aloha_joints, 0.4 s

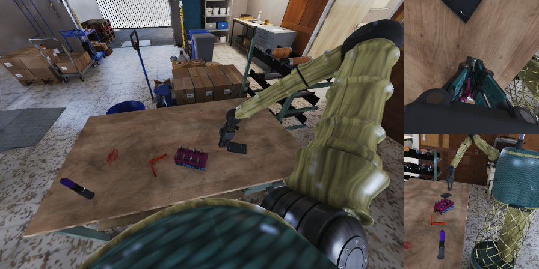R joints 137 55 5 121 -79 -34 -36, 558 -415 921, 4 15 -99, -97 26 0, 6. Torso joints 768. Base. Head -27 47. Camera 121 -39 1616, 61 -31 -73, -45 -89 0
[2.399, 0.966, 0.081, 2.117, -1.380, -0.586, -0.634, 0.06, 0.768, 0.000, 0.000, 0.000, -0.472, 0.819]

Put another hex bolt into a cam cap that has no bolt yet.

[2.329, 0.681, 0.146, 2.138, -1.378, -0.619, -0.033, 0.06, 0.768, 0.000, 0.000, 0.000, -0.471, 0.819]
